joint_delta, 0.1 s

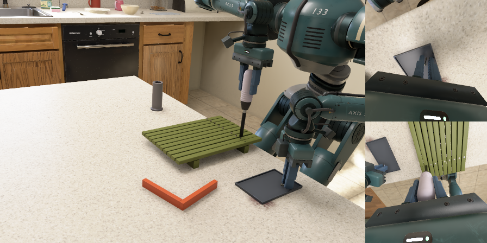R joints 103 0 -96 84 103 -85 81, 409 86 197, 0 1 -100, 3 -100 -1, 34. L joints 46 56 -57 102 67 -89 -172, 438 304 18, 0 0 -100, 52 86 0, 11. Torso joints 344. Base. Camera 1098 768 485, -52 -76 -39, -84 54 7

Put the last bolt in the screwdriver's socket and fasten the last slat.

R496499495501495504501467 L500498499498499500500505
